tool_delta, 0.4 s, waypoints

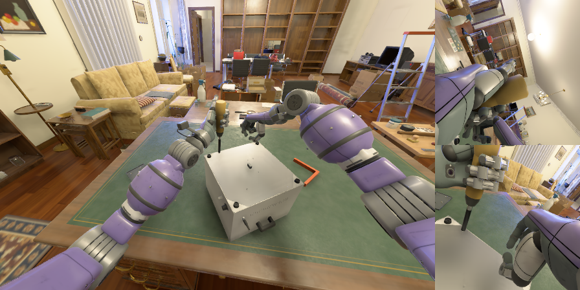R 119 320 468, -21 98 2, -56 -14 82, 2, tips 17 35 106, 18 59 108, 6 44 74, -10 40 66. L 59 201 461, 92 -32 21, 20 -7 -98, 0, tips 65 -96 79, 21 -32 81, 5 -27 64, -12 -28 57. Base. Head 8 37. Camera 568, 0 60 80, 100 0 0

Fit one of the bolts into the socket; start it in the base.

R500500500500500500499t500500501i499500500m500500500r500500500 L501499498500500500500t499501501i501499493m500498498r500499497 B500500500
